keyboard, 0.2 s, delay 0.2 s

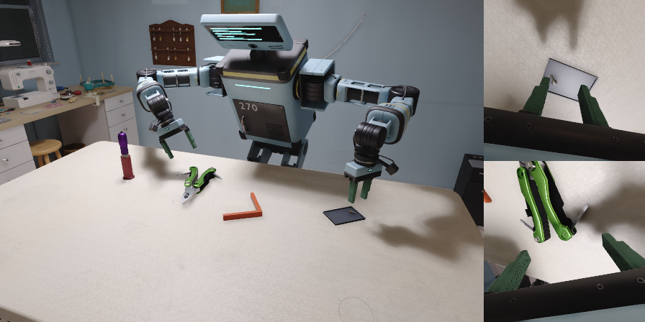R -247 490 1216, 43 88 -18, -86 46 20, 110. L 371 513 878, -2 100 2, -89 -1 -46, 44. Base. Camera 601, 0 40 91, 100 0 0

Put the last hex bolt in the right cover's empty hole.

L> d3 f2 i1 q12
